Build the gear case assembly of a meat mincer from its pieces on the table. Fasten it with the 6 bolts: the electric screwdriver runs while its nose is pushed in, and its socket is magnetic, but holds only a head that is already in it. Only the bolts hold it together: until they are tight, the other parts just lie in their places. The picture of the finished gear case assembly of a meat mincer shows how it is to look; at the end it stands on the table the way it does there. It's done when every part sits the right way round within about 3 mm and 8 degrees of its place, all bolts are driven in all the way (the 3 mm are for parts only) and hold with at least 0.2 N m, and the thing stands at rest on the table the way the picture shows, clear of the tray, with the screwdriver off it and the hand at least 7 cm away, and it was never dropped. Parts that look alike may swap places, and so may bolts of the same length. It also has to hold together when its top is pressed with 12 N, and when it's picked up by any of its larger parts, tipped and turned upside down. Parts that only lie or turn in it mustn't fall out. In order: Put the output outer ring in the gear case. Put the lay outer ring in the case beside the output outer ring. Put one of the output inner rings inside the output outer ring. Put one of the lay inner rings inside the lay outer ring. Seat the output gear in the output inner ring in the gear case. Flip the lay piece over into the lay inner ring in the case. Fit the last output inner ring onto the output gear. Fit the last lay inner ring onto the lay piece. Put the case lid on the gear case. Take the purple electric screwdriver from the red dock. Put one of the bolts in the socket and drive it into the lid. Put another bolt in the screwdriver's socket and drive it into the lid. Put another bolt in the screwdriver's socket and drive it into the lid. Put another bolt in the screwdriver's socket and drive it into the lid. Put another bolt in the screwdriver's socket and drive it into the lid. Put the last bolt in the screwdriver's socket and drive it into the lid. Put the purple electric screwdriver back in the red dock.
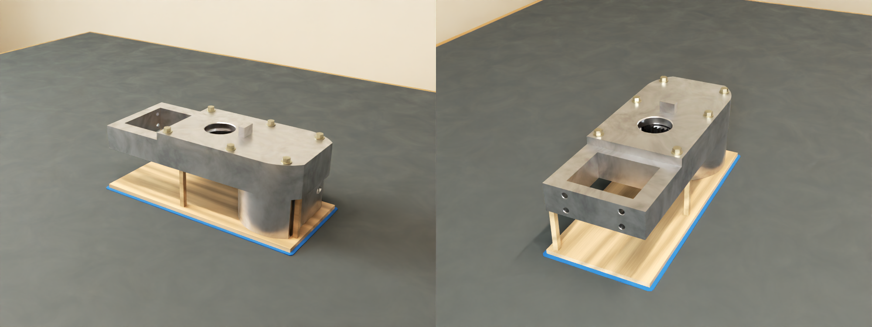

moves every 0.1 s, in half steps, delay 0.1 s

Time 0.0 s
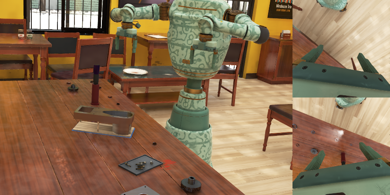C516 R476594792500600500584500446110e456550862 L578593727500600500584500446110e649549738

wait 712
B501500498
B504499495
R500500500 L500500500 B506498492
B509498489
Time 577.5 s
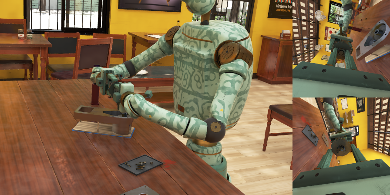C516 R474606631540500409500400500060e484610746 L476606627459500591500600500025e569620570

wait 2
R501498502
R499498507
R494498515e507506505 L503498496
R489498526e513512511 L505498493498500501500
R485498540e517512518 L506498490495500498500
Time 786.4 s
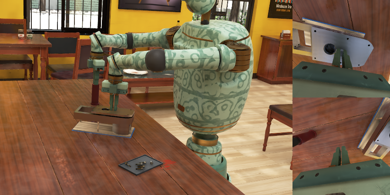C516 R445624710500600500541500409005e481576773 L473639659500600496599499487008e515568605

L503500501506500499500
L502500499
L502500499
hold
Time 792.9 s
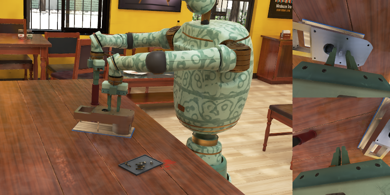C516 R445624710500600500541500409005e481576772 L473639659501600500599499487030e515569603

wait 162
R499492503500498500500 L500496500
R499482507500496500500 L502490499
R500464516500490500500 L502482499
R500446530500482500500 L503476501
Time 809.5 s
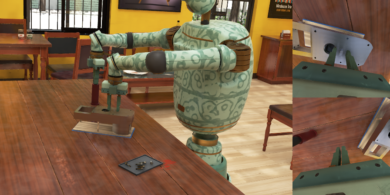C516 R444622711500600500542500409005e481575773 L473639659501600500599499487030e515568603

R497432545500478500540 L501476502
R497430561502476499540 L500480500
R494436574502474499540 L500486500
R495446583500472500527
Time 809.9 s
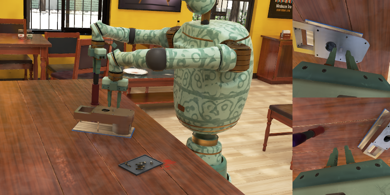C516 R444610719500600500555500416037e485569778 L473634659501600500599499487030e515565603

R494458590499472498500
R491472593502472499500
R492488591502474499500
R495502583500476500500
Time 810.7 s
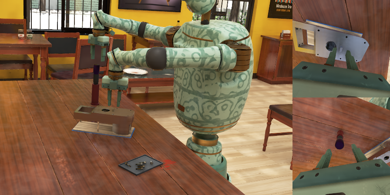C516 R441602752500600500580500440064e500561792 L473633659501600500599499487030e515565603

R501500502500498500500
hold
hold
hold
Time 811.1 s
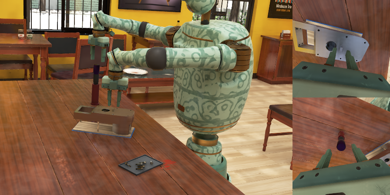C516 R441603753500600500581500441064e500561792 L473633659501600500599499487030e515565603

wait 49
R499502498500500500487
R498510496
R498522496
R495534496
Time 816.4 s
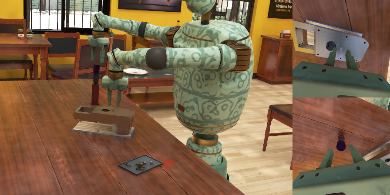C516 R441604752500600500581500441051e500561792 L473633659501600500599499487030e515565603

R496542497
R499546498
R500546500
R502544499
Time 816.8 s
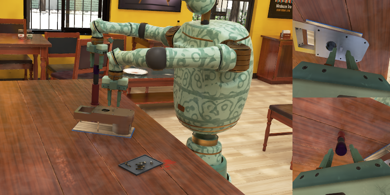C516 R440613752501600500581500441051e500563792 L473634659501600500599499487030e515565603

R502538499
R502532499
R500522500
R500512500
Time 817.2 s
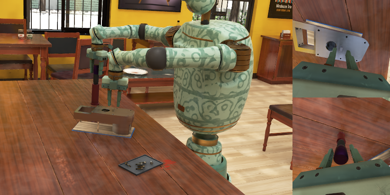C516 R440621752501600500581500441051e500564792 L473633659501600500599499487030e515565603

R501504502
hold
hold
hold
R502498499498500501460
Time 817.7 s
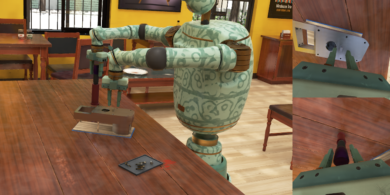C516 R440623752500600500581500441051e500564792 L473633659501600500599499487030e515565603

R502498499498500501460
R502500499500500500460
R500500500500500500490
R500500500500500500490
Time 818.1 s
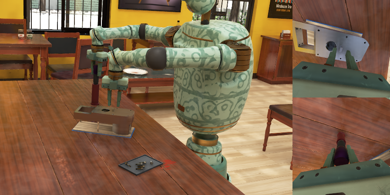C516 R440622752500600500581500441034e500564792 L473633659501600500599499487030e515565603

R500500500500500500490
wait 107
R500492500 L503496494500504500500
R500482500 L507494483500510500540
R502460499 L514490463500520500540
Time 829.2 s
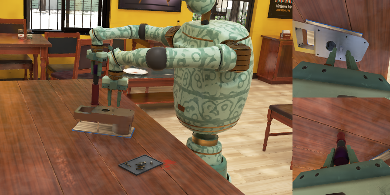C516 R440622752500600500581499441034e500564792 L473633659501600500599499486030e515565602

R502440499 L521488443500530500540
R502424499 L528488426502540499539
R502416499 L533492414502546499500
R500420500 L535496406500550500500
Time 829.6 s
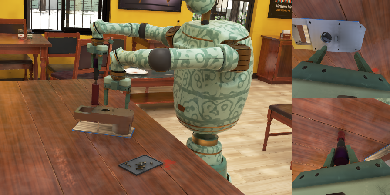C516 R440611752500600500581500441034e500562792 L477631648500600500594500466103e518564590

R499426498 L536500403500554500500
R501438497 L535506401499554498500
R503446494 L535512401499552498500
R513456482 L536516403499552498500
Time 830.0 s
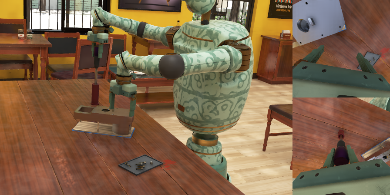C516 R440596752500600500581500441034e498561791 L484631628500600500574501433104e528566571

R523458467 L535520401499554498500e565530431
R538462448 L536524403499554498500
R549466430 L535528406499554498500
R555468420e481480485 L534528407500552500500
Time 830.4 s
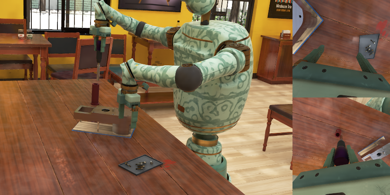C516 R444588745500600500581500441034e496561789 L491635608500600500543500410104e542572557

R559470416 L534534407500552500500
R560472413e473466476 L533536409498552501500
R559478411e470462471 L532542412498552501500e565528469
R560480409e468454465 L530538420500546500500
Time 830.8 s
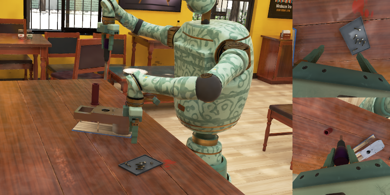C516 R456582728500600500581500441034e491557785 L498642588500600500506500400104e557576548

R562484409 L527538433499540498500
R562482409 L516524450498530501500
R564486408499500498500 L514520467498522501500
R561488408 L507510483
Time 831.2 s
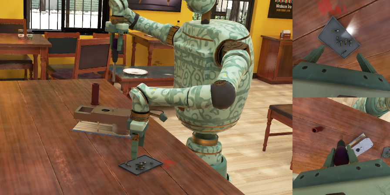C516 R468579709500600500581500441034e483548776 L503650574500600500477500403104e567580545

R561492408 L502504492500504500500
R564496408
R565496410 L501498502
R563498411
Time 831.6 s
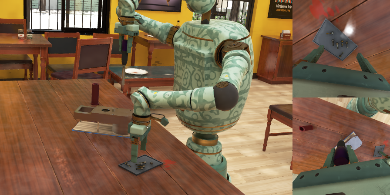C516 R481577690500600500581500441034e475541760 L504651571500600500472500404104e569580544

R563500411
R562504412499502498500
R560506413
R555510420
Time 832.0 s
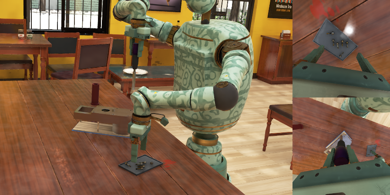C516 R494578672500600501581500441034e470534739 L504651571500600500472500404104e569580544

R550514429
R539512447
R527508465
R515504481
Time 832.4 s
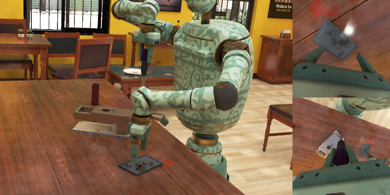C516 R504580658500600501580500441034e470531721 L504651571500600500472500404104e569580544

hold
hold
hold
hold
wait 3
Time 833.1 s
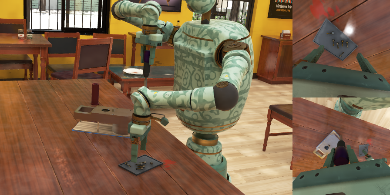C516 R506581655501600500580499441034e470531718 L504651571500600500472500404104e569580544

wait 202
L500498500
L498498501501504502500
L494496501502510504500
L488496502503518505500
L482496501505524509460
L478498501507532510460
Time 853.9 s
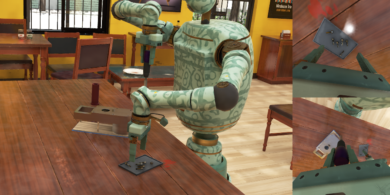C516 R506581655501600500580499441034e470531718 L502651571498600501465501406104e569581544

L476498502507536512460
L474498503507534512460
L479498502505530513460
L485500501503522510460
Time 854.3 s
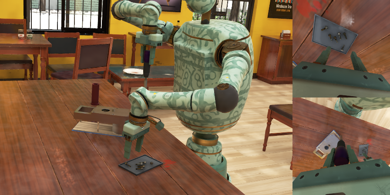C516 R506581655501600500580499441034e470531718 L497651572491599508444501417063e569582545

L490500499501514506479
L496500500502508504500
L498500501
hold
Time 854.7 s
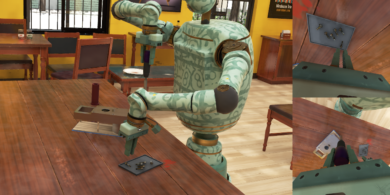C516 R506581655501600500580499441034e470531718 L495651572487599511434500425011e569583545

hold
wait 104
L502506499
L504516498
L507528496
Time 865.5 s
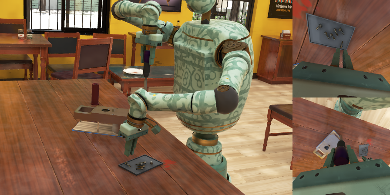C516 R506581655501600500580499441034e470531718 L494651572487599511434500425011e570584545

L509536495
L507534496
L504526498
L500520500
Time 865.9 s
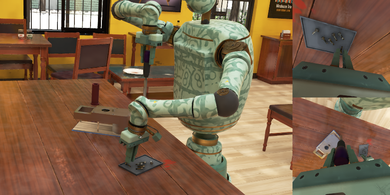C516 R506581655501600500580499441034e470531718 L496658571487599511434500425011e570587546

L499516503
L499510503
L500508500
hold
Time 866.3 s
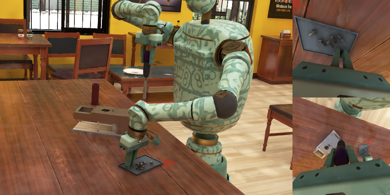C516 R506581655501600500580499441034e470531718 L496662571487599511434500425011e570588547

L501500502500500500489
L501500502
hold
hold
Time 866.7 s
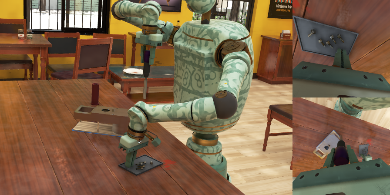C516 R506581655501600500580499441034e470531718 L496662571487599511434500425004e570589547

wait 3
L500496500
L500490500
L501480502
L504470507503502501500
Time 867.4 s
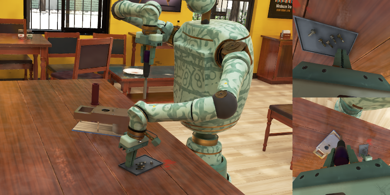C516 R506581655501600500580499441034e470531718 L495662571487599511434500425004e570588547

L504458520509504504500
L506450536517508507500
L511448558529512512500
L517448577540516515500
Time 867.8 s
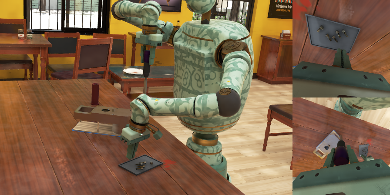C516 R506581655501600500580499441034e470531718 L496654575485597517431502427004e572586545

L520450592544520519500
L520452596548520522500
L521456598547518524500
L524458599547518524500
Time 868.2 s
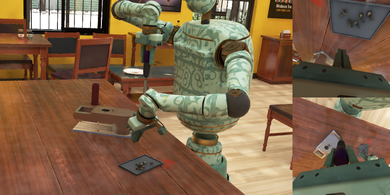C516 R506581655501600500580499441034e470531718 L500644592477585547422513439004e580586543

L524462599547516527500
L521464602547514529500
L522468604548514531500
L524472603547512532500
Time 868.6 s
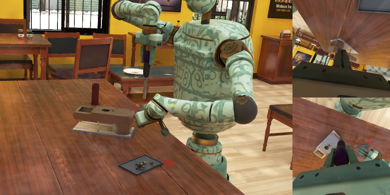C516 R506581655501600500580499441034e470531718 L504636613470560574413515453004e587592545

L527480599547510532500
L527486597547508532500e525576550
L525492589541506530500
L521496577535504527500
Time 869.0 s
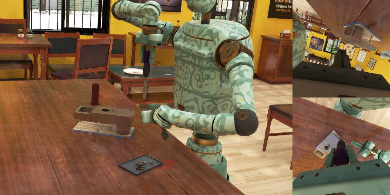C516 R506581655501600500580499441034e470531718 L509631633467525591407508464004e591606553

L516500555527500520500
L510500535518500513500
L505500518
L502500508504500503500
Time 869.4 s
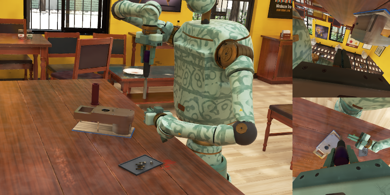C516 R506581655501600500580499441034e470531718 L512631646466501594406500466004e595618564

hold
L503500501500500500500
hold
hold
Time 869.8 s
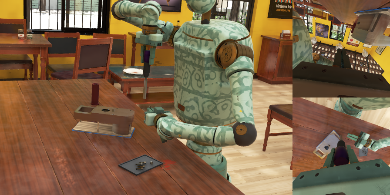C516 R506581655501600500580499441034e470531718 L513631647466499594406500466004e596619565

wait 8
R503496496
R506494490
R511494478
R514496467
